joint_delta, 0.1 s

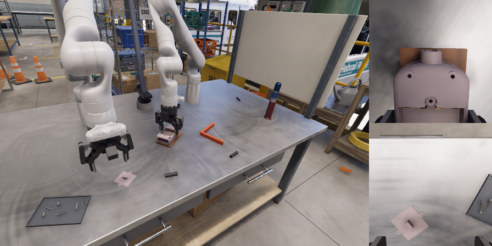R joints 4 37 7 85 -5 58 4, 580 -331 142, 0 0 -100, 0 -100 0, 85. L joints 71 46 37 100 -36 47 39, 381 -23 52, 0 1 -100, 82 57 0, 70. Camera 1053 -381 554, -71 47 -52, 52 85 6

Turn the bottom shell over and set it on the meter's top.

L506484509495514518489490
